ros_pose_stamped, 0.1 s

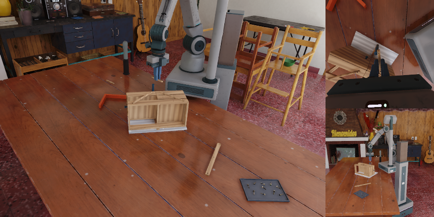R 175 358 195, 1 -1 -100, -49 -87 0, 6. Base. Camera -159 1408 679, 23 -82 -52, -95 -30 4
pose: {position: {x: 0.1747, y: 0.3576, z: 0.1949}, orientation: {x: 0.968, y: -0.252, z: 0.004, w: 0.002}}
gripper: {position: 0.0063}
base: {forward: 0.0000, left: 0.0000, turn_left: 0.000}

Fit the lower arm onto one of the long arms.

pose: {position: {x: 0.1260, y: 0.3876, z: 0.1951}, orientation: {x: 0.977, y: -0.215, z: 0.001, w: 0.000}}
gripper: {position: 0.0004}
